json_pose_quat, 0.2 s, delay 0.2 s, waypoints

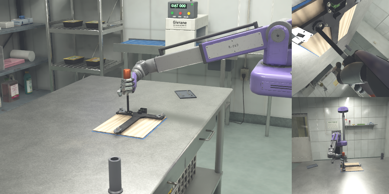R 770 137 141, 64 76 -10, -76 59 -28, 0, tips 36 65 102, 19 31 74, 6 29 74, -8 25 71, -21 27 71. Base. Camera -70 1789 652, 37 -89 -28, -92 -38 -1
{"arm": {"position": [0.770, 0.137, 0.141], "rotation": [0.641, -0.406, 0.622, 0.196], "gripper": 0.000, "thumb": [0.036, 0.065, 0.102], "index": [0.019, 0.031, 0.074], "middle": [0.006, 0.029, 0.074], "ring": [-0.008, 0.025, 0.071], "little": [-0.021, 0.027, 0.071]}, "base": [0.000, 0.000, 0.000]}

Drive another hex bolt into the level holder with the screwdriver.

{"arm": {"position": [0.770, 0.137, 0.138], "rotation": [0.641, -0.409, 0.621, 0.192], "thumb": [0.034, 0.068, 0.100], "index": [0.020, 0.030, 0.069], "middle": [0.006, 0.028, 0.072], "ring": [-0.008, 0.027, 0.053], "little": [-0.018, 0.026, 0.049]}}
